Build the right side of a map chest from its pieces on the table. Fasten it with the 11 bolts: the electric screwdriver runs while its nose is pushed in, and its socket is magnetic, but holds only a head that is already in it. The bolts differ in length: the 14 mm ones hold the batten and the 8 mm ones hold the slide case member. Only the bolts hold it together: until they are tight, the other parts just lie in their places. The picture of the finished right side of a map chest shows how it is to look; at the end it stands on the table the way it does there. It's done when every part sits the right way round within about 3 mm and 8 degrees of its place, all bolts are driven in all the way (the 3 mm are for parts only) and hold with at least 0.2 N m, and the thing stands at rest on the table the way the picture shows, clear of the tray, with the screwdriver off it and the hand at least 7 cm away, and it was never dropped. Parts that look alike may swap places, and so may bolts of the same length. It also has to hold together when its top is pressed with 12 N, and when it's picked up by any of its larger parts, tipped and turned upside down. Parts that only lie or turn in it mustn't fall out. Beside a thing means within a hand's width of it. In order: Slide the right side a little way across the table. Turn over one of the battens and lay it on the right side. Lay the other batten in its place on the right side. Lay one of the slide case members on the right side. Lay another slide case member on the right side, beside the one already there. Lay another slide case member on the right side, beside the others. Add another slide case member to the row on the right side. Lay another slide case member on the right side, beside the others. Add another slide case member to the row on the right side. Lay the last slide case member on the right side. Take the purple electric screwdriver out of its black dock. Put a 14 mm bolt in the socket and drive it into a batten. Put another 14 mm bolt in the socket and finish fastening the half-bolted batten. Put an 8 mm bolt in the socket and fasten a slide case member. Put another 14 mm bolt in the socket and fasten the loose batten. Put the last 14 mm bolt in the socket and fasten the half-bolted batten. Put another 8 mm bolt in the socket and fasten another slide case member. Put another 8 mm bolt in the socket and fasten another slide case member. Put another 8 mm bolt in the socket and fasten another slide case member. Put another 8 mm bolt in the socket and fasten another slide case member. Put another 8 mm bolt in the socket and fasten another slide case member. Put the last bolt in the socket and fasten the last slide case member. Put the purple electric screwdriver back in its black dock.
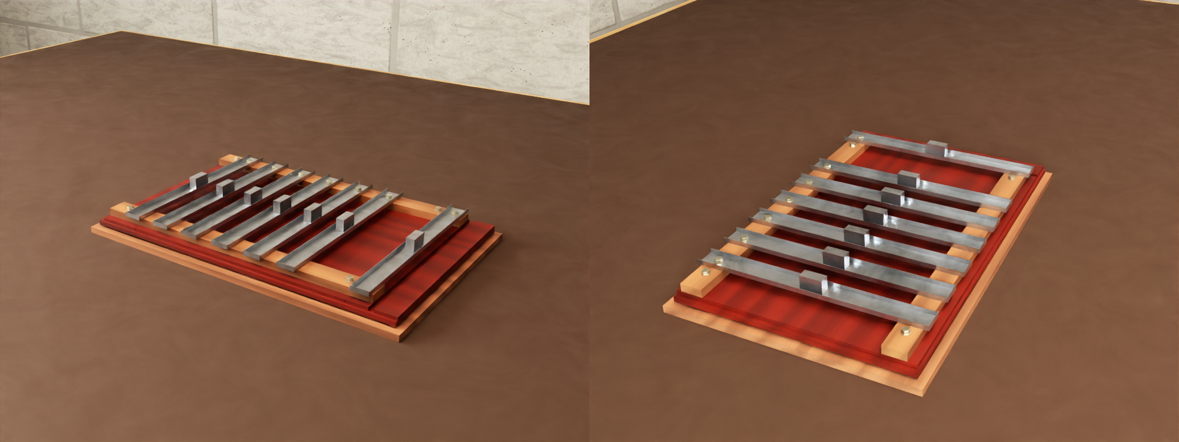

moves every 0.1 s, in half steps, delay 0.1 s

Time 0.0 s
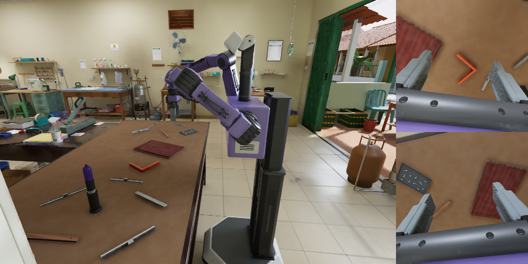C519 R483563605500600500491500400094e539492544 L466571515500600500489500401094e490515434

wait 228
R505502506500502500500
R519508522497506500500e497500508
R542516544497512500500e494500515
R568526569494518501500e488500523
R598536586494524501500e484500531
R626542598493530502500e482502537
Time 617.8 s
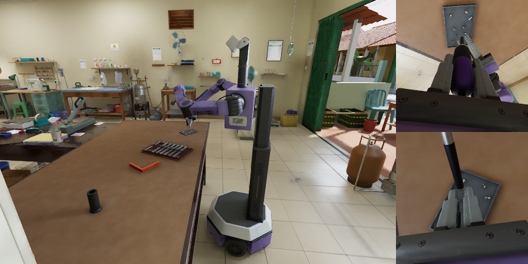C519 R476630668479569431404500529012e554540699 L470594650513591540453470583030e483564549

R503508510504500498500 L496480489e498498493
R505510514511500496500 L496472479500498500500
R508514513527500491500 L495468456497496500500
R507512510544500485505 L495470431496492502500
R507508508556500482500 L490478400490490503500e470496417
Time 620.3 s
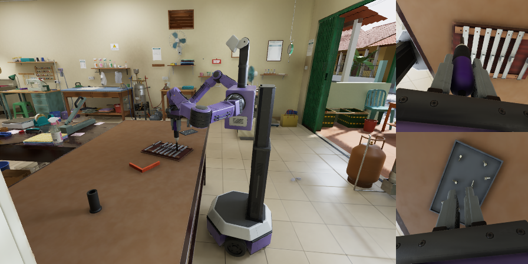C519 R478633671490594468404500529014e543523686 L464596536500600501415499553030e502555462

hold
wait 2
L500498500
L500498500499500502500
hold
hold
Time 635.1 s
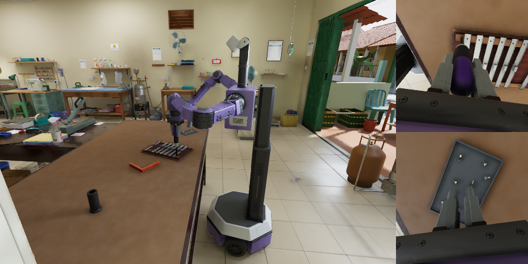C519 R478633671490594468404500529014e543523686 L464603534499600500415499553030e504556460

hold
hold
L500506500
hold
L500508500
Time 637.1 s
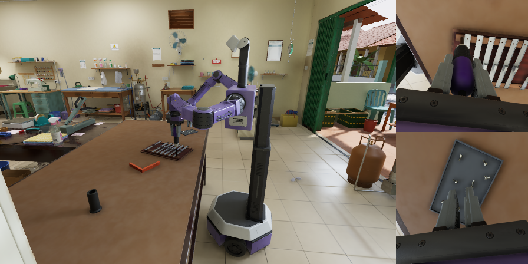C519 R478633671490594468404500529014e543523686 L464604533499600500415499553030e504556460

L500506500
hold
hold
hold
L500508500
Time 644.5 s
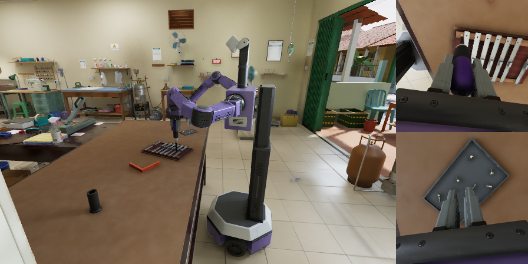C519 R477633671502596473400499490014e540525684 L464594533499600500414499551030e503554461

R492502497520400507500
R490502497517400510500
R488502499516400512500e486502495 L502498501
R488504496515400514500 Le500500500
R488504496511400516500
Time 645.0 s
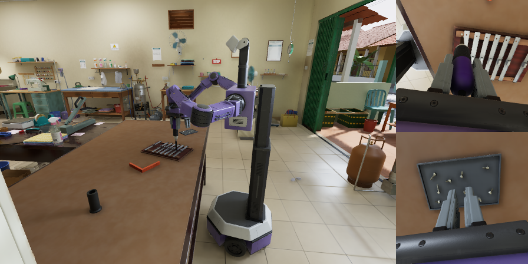C519 R474634669509599491433499426014e535526680 L464592533499600500414499551030e502553461

R486504495510398517500
R485498494506398519500
R484500491503400520500
R484500491500400520500
R483502490497400520500
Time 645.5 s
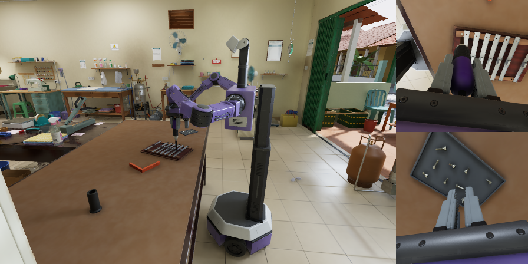C519 R472634668498600499501499400014e537527682 L464592534499600500414499551030e502553461

R484502491496400519500e528534546
R487508490494408518500 Le500500500
R489514492494420515500
R492524494494442511500 L500498500
R494526495495462506500
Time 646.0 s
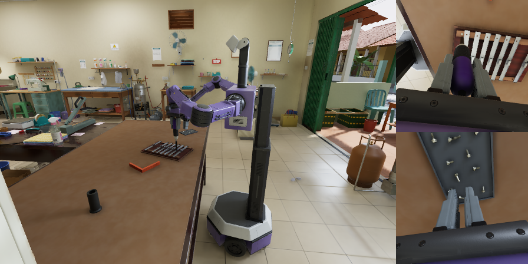C519 R469636665489599490563500423014e542535690 L464592534499600500414499551030e502553461

R498524496498480503500
R500520497
hold
hold
hold
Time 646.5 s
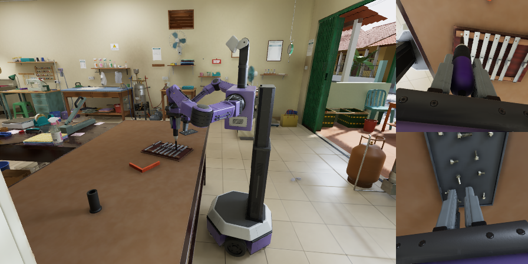C519 R468640665488598487573500431014e542540692 L464592534499600500414499551030e502553461

R500500500
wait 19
R500500500500500500495
R503500502
R505502506500502500500
R508504509
R510506510499504502500
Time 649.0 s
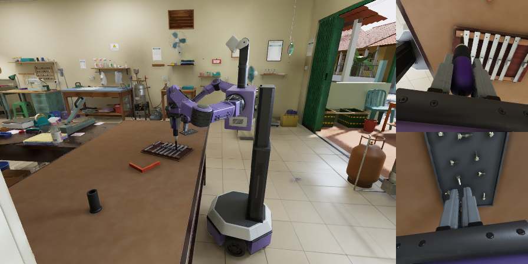C519 R469640665488599488573500431008e542540692 L464592534499600500414499551030e502553461

R508506509
R505508506
R500512503
R500514500
R500514500
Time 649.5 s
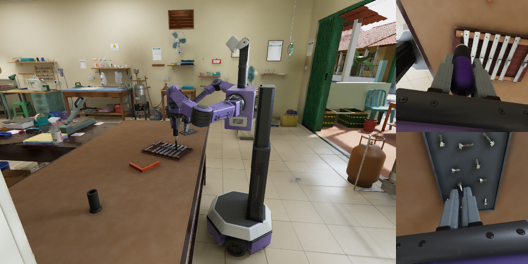C519 R470642667487598487571500430008e543540693 L464591534499600500414499551030e502553461

R500512500
R503510500
R500500500
hold
hold
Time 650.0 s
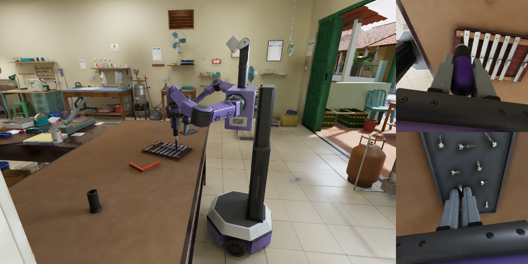C519 R470643667487598487571500430008e542541692 L464591533499600500414499551030e502553461

hold
hold
hold
R502500501500500500503
R502500501500500500503
R502500501500500500503
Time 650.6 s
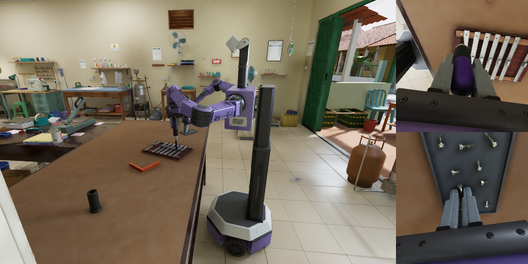C519 R470643667487598487571500430008e542541692 L464591534499600500414499551030e502553461

R502500501500500500496
R503500502
hold
R503500502500500500495
R503500502
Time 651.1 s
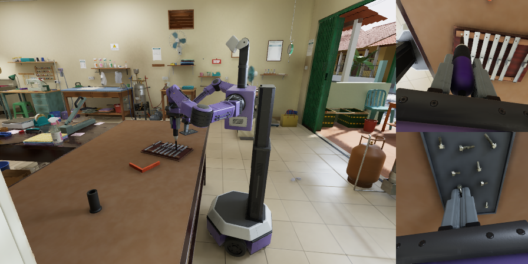C519 R470643667487598487571500430004e542541693 L464592534499600500414499551030e502553461

hold
hold
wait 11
R500498500 L500498503
R500490500 L502496517501500498500
R498478499500502500500 L503496535504498498500
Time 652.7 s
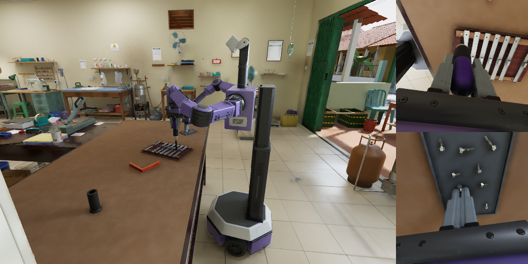C519 R470643667487598487571500430002e543541693 L464591534499600500414499551030e502553461

R500466500501508498500 L507492568507498498500
R502462501503520492500 L508492599511496496500
R506464505507538488500 L510488626514496495500e430500575
R510472507510554480500e477462470 L511486644515494494500
R511482508512570477500 L511486651516494492500
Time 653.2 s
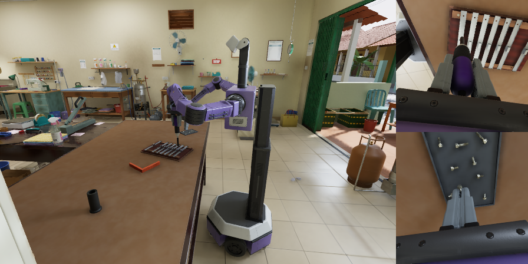C519 R470637667489599490564499423002e543536691 L465590548502600505413499549030e493553469

R512488507512580471500 L511490654518494493500
R515492506510584470500 L513488655518494493500e445502609
R515492506507586468500 L514488654516494495500
R518494503503586467500 L514486654516494495500e462506614
R516492502497586468500 L514486654518494493500
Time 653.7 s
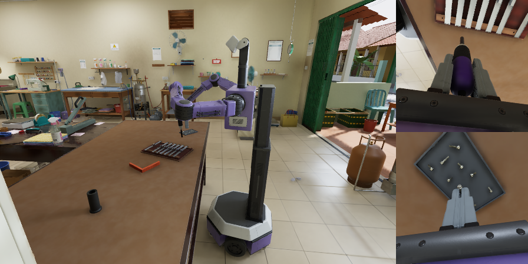C519 R473634669507600499513499401002e536530682 L467588580507598516411499545030e480553492

R514494498493584470500 L514488654519494494500e478510616
R512492497490584470500 L514486654519494494500
R512494494487584470500e488522506 L514488654519494494500e494510621
R511496496483586472500 L513490655519494494500
R509494494478586476500 L513492655518494496500e511510624
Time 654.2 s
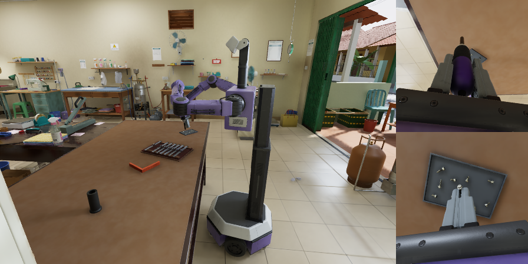C519 R475633669525596485452499412002e531533679 L469586612510596528409498541030e475554517

R506494495476586479500 L513496652516494495500
R503492492473586482500 L511502634515494496500
R500492493471586485500 L508508609512494497500e526512588
R498492493468586489500 L506516575510496500500
R496494495468584493500 L505520546
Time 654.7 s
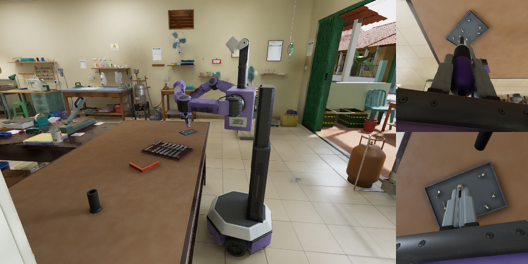C519 R476632668520586453409499458002e535537685 L472586643513592538407497538030e479555541

R495492496468582496500 L503516525
R494492498470578500500 L502512511503500500500
R496492499476566502500
R496494499482550501500
R498496499489530502500
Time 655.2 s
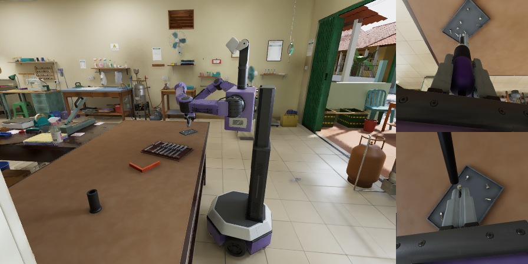C519 R476631668488573432401499516002e548539695 L472590649513591541407496537030e481557546

hold
R500500500499506502500
hold
L501498498
hold
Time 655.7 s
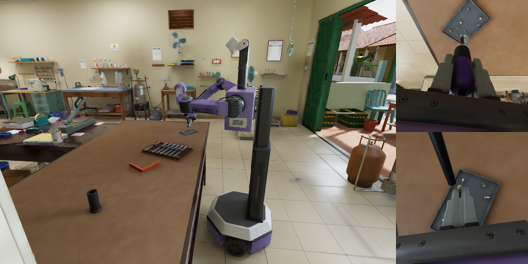C519 R475630668478569431405500530002e552539698 L472590649513590541407496537030e481557546

hold
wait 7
L496500499
L490506500
L489510502
L491512506
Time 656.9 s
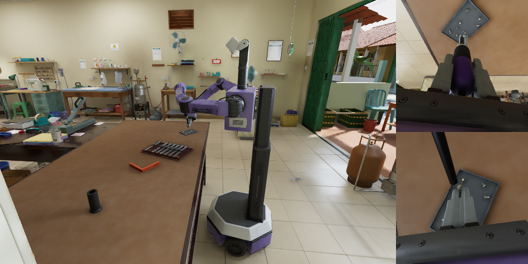C519 R475630668478569431405499530002e552539698 L471591649513590541407496537030e481558546

R501498498 L495512506
L500512507
L502510504
L502506501
hold
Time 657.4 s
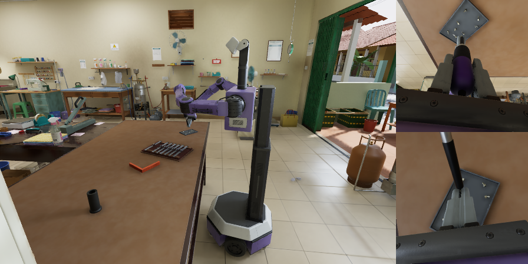C519 R476631668478570432405500530002e552539698 L471593650513590541407497537030e482559548

R498496499
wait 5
L501502498
L501504496
L499504494
hold
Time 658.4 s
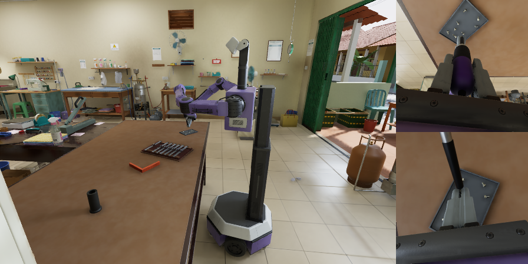C519 R475631668478570432405499530002e552539697 L471593650513590541407496537030e481559547

L500504497
hold
L502502501
L500502503
hold
hold
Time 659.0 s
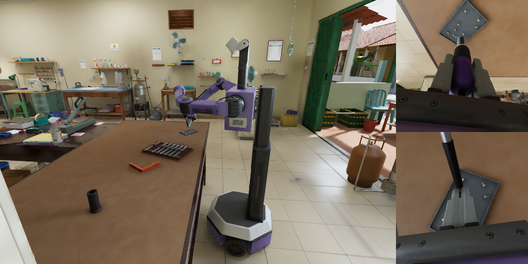C519 R475631668478570432405499530002e552539698 L470594650513590541407497537030e481559547

L502500501
hold
hold
hold
hold
L500502500504510505500
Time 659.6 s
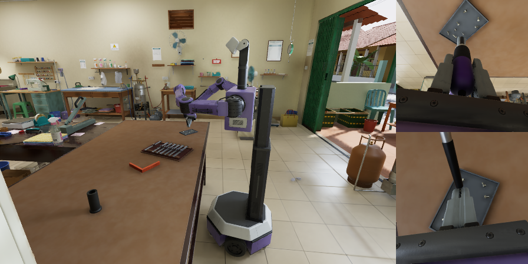C519 R475631668478570432405499530002e552539698 L470594650513590541407497537030e481559547

L500500500504526511500
L500500500507538518500e502514504
L502500501507542520500
L502502501505532516500
hold
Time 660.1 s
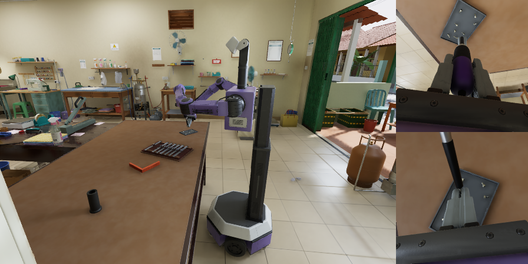C519 R475630668478570432405499530002e552538698 L470594650513590541417487555030e482560548

hold
L500502500502502501500
hold
hold
hold
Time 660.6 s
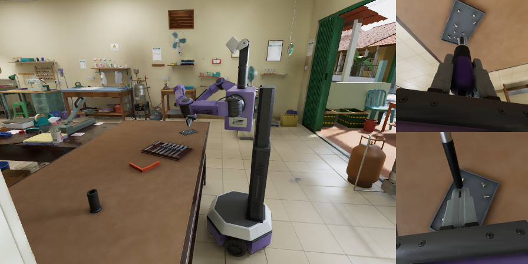C519 R475631668478570432405499530002e552538698 L470594650513590541421485559030e482561548

L502500501
L502500501502512507500
L502498501505528514500
L502500501507540518500
L502500501507544520500e504512505
L502500501507544520500
L500500500507542520500
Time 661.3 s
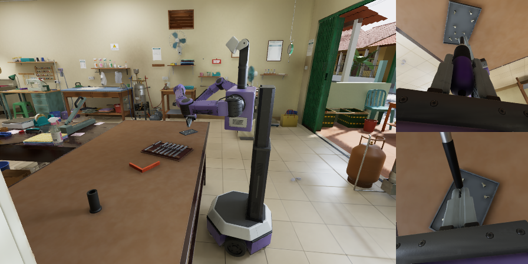C519 R475630668478570432405499530002e552538698 L470594650513590541435477572030e482561548

L500502500505532514500
hold
hold
hold
hold
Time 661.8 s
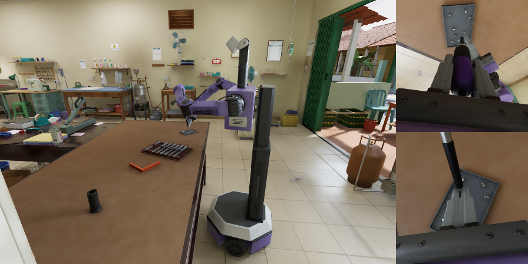C519 R475630668478569432405499530002e552538698 L470594650513590541453470583030e482562549

hold
hold
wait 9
R501500498500500500515
R501500498500500500510
hold
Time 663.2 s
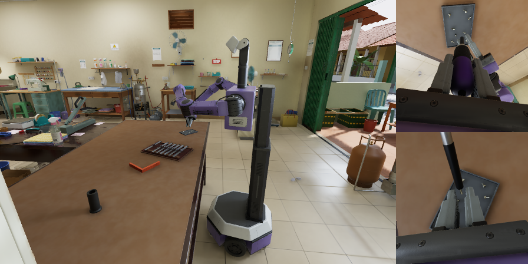C519 R475630668478569431405499530017e552538698 L470594650513590541453470583030e482562549

hold
L501496498
R500502503 L500492497
R502506507 L498486493
R504510511507500498500 L494476485
R506512515515500494500 L489470474500498500500
